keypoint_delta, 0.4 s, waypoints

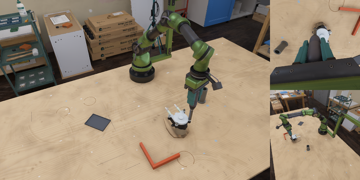R 220 566 593, 0 100 0, -76 0 -65, 32. Camera 783, -3 65 76, 100 4 0

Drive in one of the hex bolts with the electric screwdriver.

R500499500476501479524500521
